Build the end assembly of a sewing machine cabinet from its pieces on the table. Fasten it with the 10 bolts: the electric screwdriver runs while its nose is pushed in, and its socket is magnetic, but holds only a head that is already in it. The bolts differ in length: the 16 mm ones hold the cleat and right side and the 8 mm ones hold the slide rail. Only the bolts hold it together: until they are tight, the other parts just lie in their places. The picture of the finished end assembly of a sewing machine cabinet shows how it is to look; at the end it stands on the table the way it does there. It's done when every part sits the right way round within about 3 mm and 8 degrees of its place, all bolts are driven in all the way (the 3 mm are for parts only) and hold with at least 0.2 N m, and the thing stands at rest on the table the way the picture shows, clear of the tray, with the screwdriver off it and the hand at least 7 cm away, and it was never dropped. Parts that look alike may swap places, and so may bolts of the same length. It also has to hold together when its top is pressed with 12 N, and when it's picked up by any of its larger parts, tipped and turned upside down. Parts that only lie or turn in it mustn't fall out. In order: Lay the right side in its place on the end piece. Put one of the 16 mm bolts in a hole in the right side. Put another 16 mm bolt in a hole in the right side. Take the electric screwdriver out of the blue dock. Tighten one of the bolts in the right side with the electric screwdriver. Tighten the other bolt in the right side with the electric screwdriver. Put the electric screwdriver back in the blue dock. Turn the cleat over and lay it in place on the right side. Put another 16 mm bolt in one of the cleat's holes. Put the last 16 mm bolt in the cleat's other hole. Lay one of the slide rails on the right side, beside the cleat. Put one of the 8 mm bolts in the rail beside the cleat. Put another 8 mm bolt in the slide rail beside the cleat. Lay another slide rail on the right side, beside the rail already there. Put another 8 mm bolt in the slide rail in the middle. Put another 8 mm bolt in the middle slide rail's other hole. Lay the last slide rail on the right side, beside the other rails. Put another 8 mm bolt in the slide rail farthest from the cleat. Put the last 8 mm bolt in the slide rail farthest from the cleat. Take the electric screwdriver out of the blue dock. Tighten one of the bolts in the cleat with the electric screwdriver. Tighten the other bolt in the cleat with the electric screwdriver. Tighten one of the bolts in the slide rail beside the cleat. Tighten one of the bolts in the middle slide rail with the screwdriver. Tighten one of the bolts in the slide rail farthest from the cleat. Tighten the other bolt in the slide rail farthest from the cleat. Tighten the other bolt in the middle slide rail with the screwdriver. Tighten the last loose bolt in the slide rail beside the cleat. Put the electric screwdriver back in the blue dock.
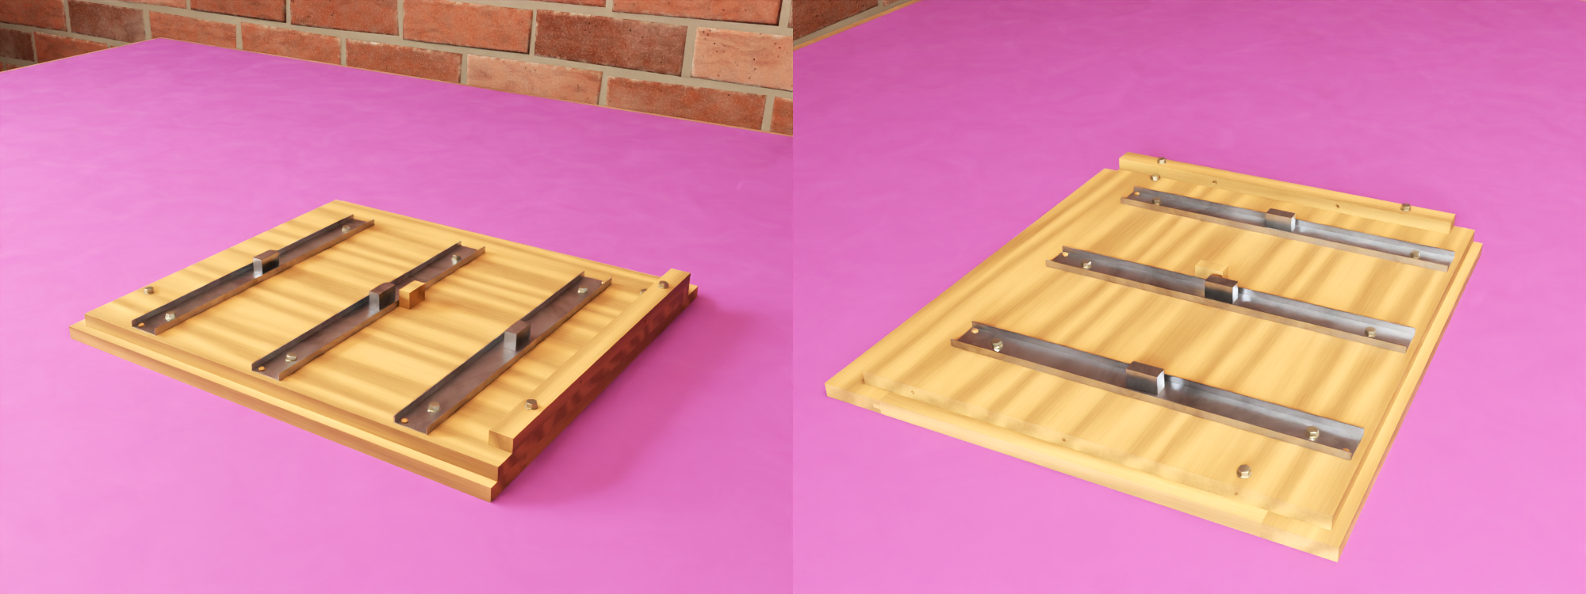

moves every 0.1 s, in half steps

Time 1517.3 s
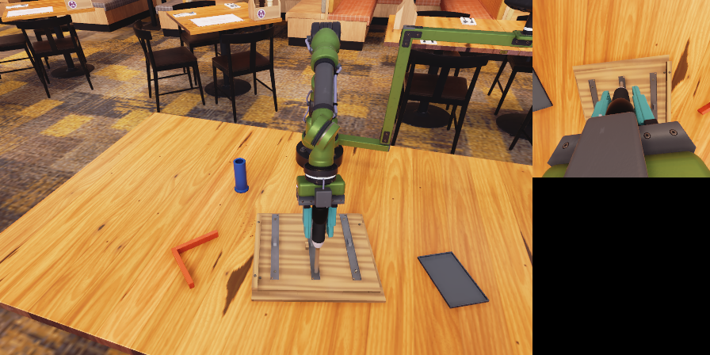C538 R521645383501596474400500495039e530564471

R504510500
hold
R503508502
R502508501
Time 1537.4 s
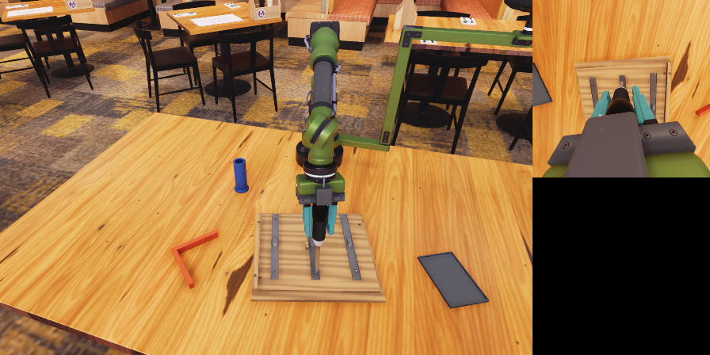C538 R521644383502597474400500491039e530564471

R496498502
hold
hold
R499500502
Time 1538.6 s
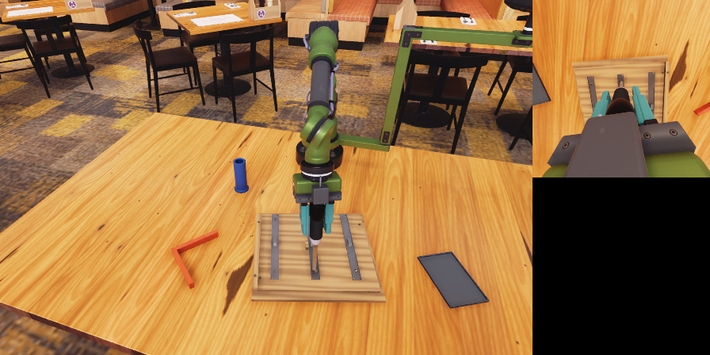C538 R520644384502597474400500491039e529564472

hold
hold
hold
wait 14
R501494498502500501500
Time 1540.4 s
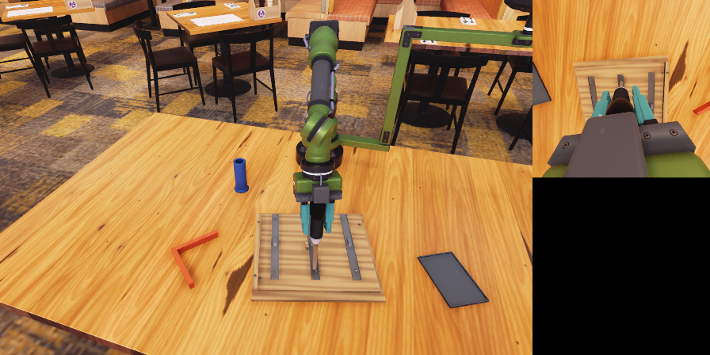C538 R520643384502597474400500491039e529564472

R505488496
R507486495502500504500
R505488496
R504492498501500503500
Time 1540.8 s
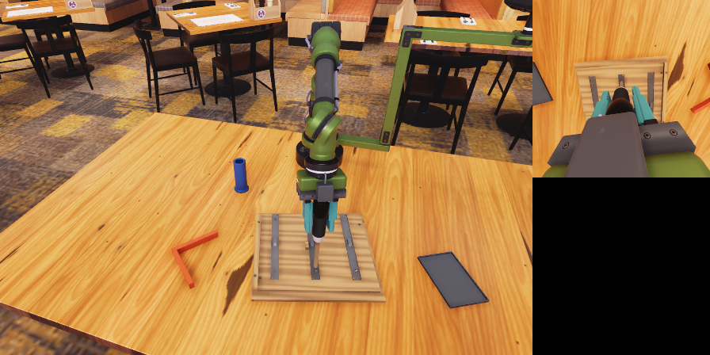C538 R521641383500597476400498491039e530564471

hold
hold
R498498499
hold
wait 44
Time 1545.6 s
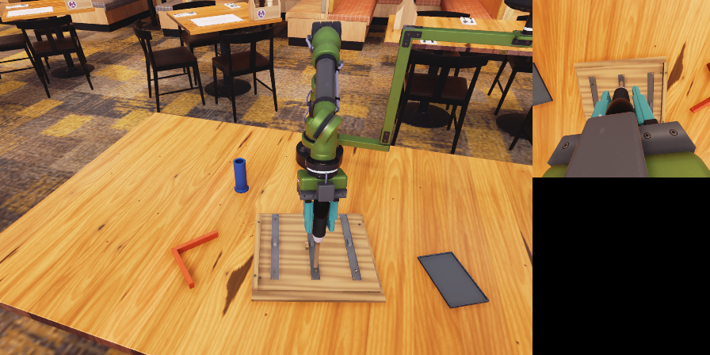C538 R521641383500597476400498491039e531564471

R507498504498500503500
R516498509494500510500
R524498514489500519500
R531498518484500523500
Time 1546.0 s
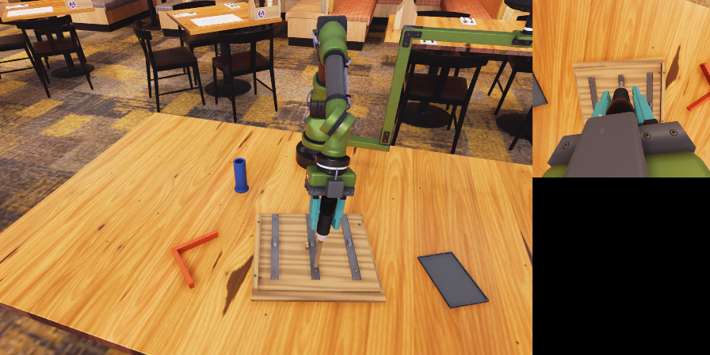C538 R525641385490595470401487491039e534562474

R536500521483500525500
R536504521485500526500
R536510521485500526500
R536514521483500525500
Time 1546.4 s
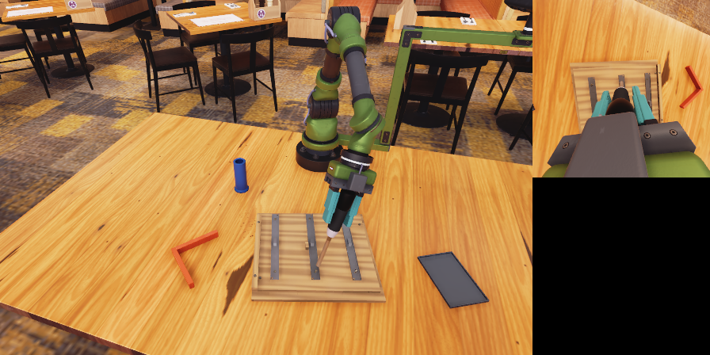C538 R533642389473587459406468494039e542558481

R531512518485500522500
R524510511490502517500
R512506507494502510500
R505502503
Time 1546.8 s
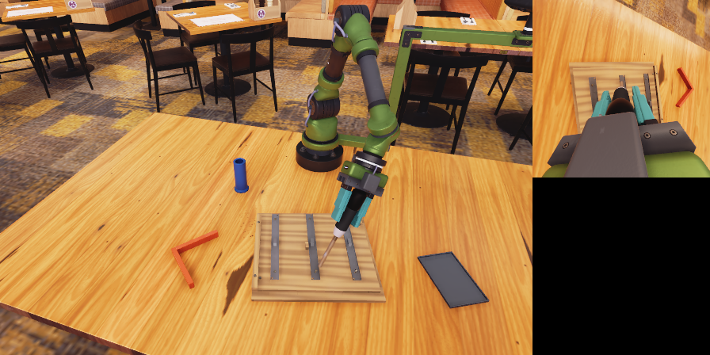C538 R537645391464581453410457497039e548557483

hold
hold
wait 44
R500500500
R497504501
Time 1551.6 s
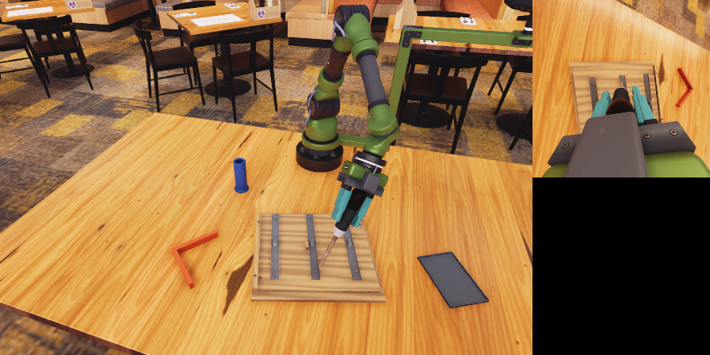C538 R537645391464581453410458497039e548557483

R496508500
R496510500
R496508500
R496506500
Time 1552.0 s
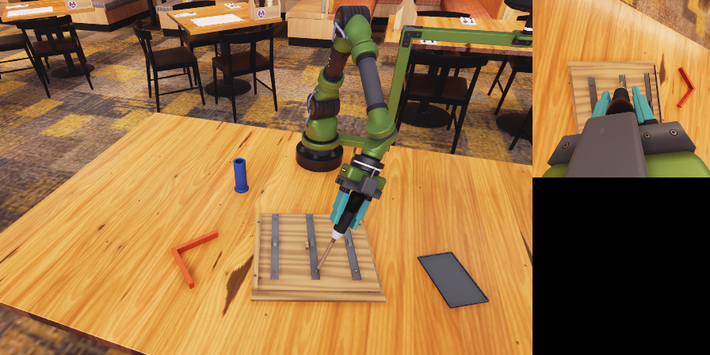C538 R536647391464581453410457497039e548558483

hold
R500500500
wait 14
R498500499
hold
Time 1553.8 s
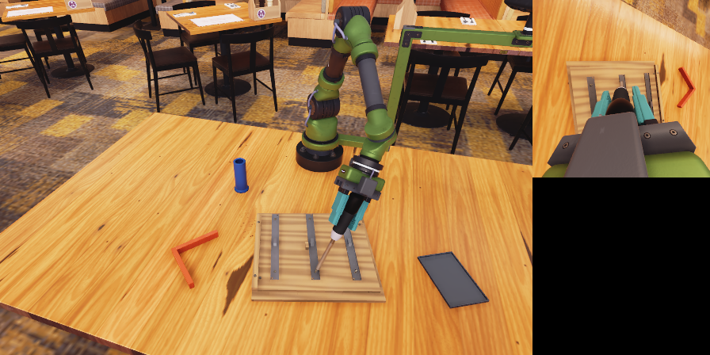C538 R535647391464581453410457497039e548558482

hold
hold
hold
R500498500
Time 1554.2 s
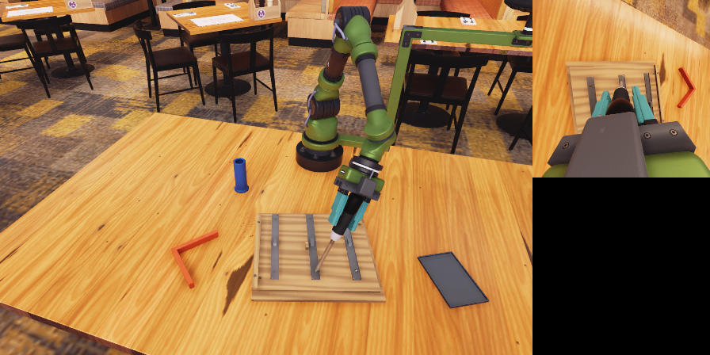C538 R535647391464581453410457497039e548558482

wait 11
R500500500
hold
R500500500
hold
hold
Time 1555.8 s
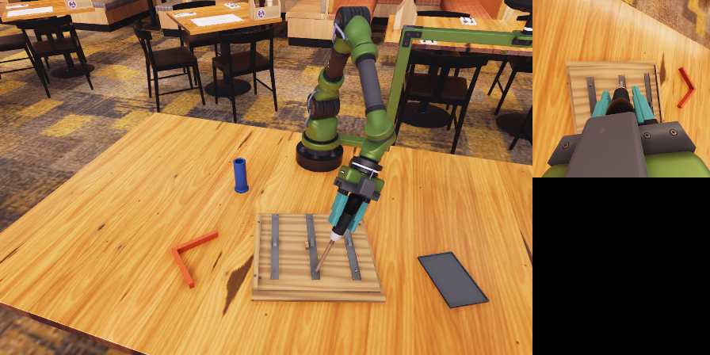C538 R535648391464581453410457497039e548558482

hold
hold
hold
hold
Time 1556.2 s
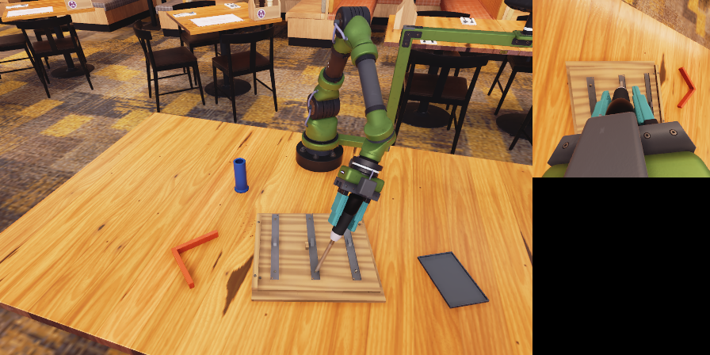C538 R535648391464581453410457497039e548558482

hold
hold
hold
hold
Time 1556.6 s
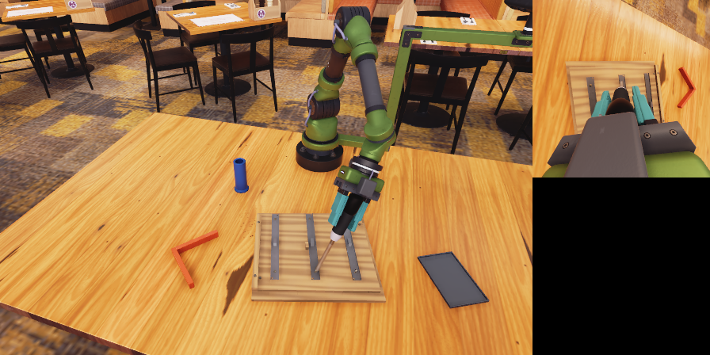C538 R535648391464581453410457497039e548558482

hold
hold
hold
R500500500
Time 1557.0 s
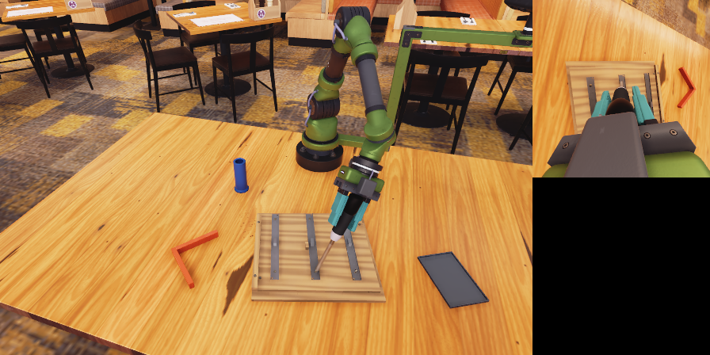C538 R535648391464581453410457497039e548558482

R498500499
hold
hold
hold
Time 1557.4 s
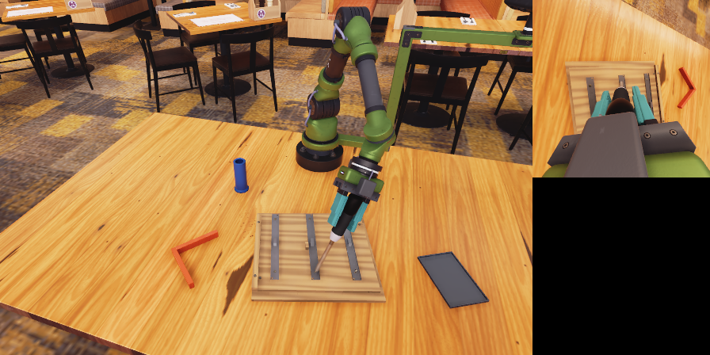C538 R535648391464581453410457497039e548558482

hold
hold
hold
hold
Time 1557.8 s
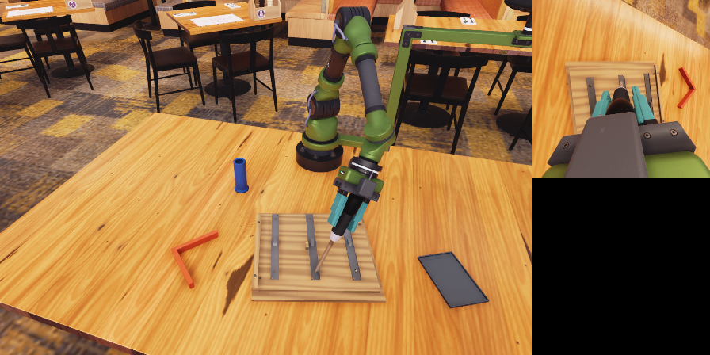C538 R535648391464581453410457497039e548558482

hold
hold
hold
hold
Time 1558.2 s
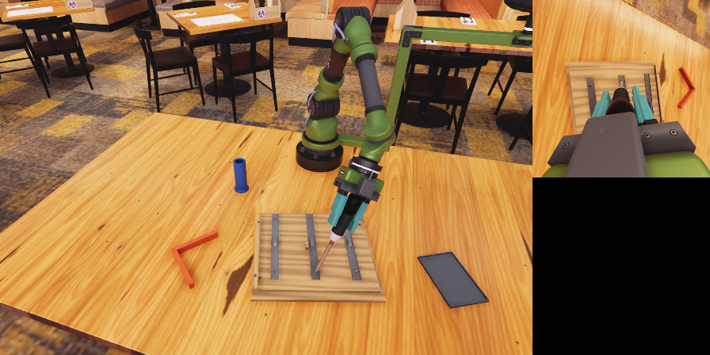C538 R535648391464581453410457497039e548558482

hold
hold
hold
hold
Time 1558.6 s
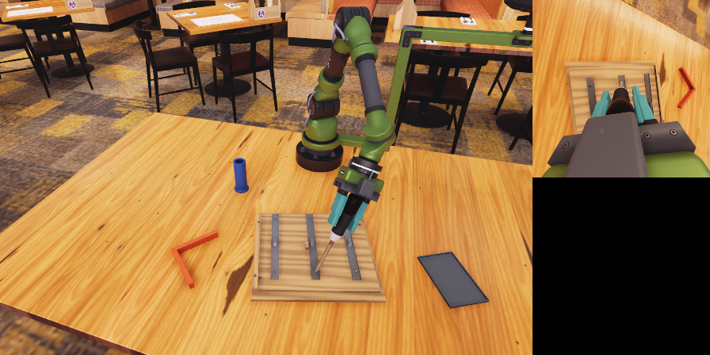C538 R535648391464581453410457497039e548558482

R500500500
hold
hold
hold
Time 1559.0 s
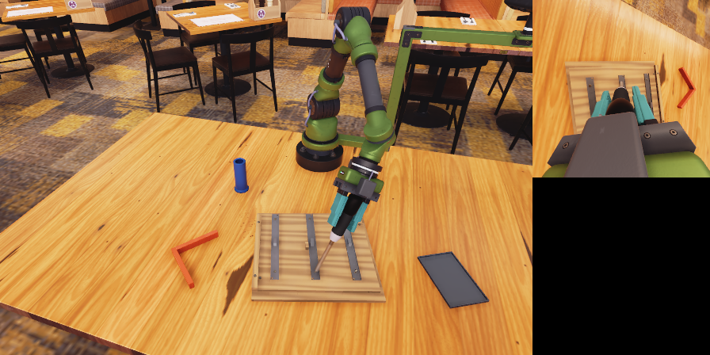C538 R535648391464581453410457497039e548558482

hold
hold
hold
hold
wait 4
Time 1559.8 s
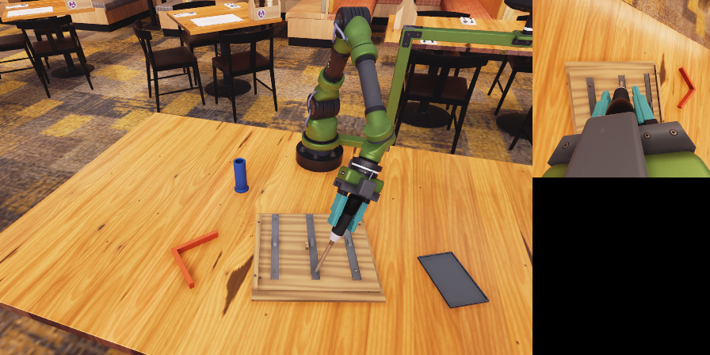C538 R535648391464581453410457497039e548558482

hold
hold
hold
hold
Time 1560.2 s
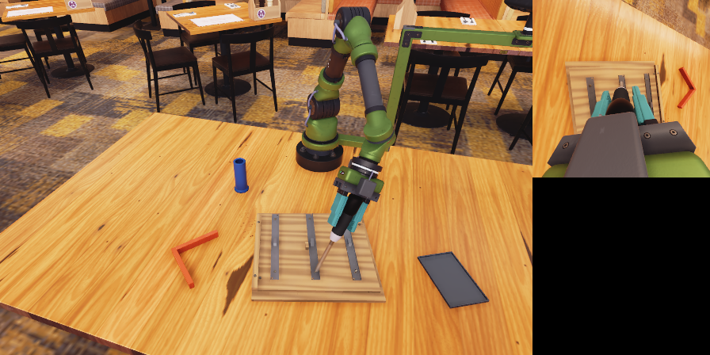C538 R535648391464581453410457497039e548558482

hold
R500500500
hold
R500502500
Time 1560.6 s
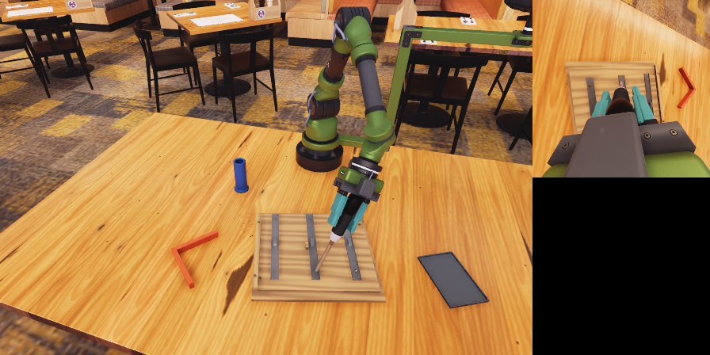C538 R535648391463581453410457497039e548558482

R500504500
R498506499
hold
R497506501
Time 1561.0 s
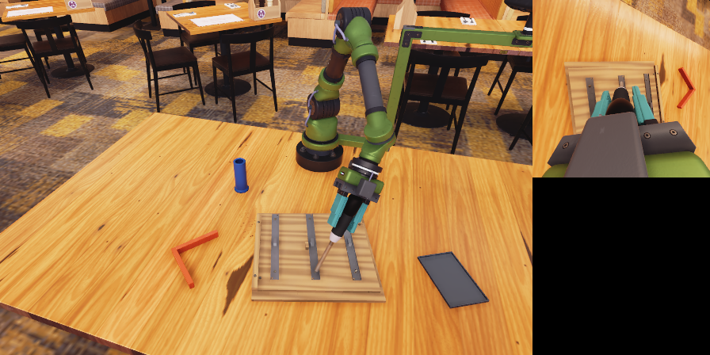C538 R535648391463580453410457497039e548558481

hold
hold
R499502502
hold
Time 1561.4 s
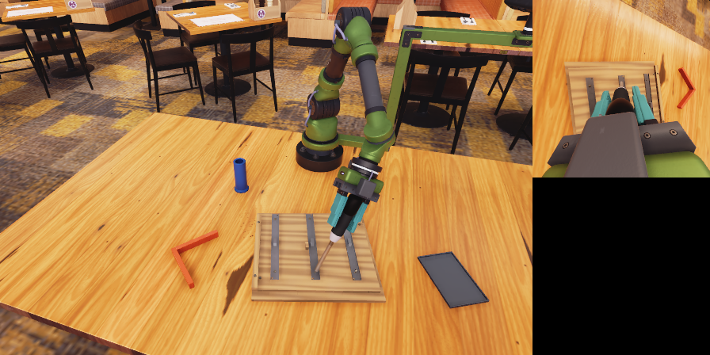C538 R535648391463580453410457497039e548558482

R499502502
hold
hold
hold
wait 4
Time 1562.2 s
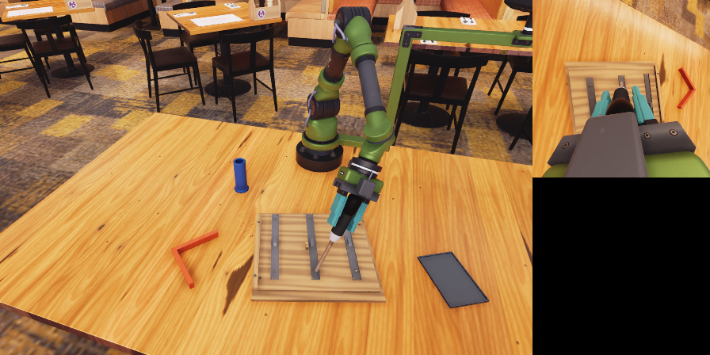C538 R535648391463580453410457497039e548558482

hold
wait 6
R498502499
R493496496505500496500
R488490493509500489500
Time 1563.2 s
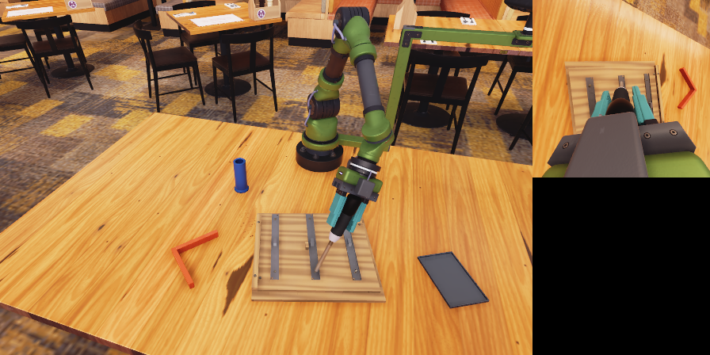C538 R534648390466582454409459496039e547558482

R483488490512500484500
R482488487510500483500
R480490486511500481500
R480490486511500481500
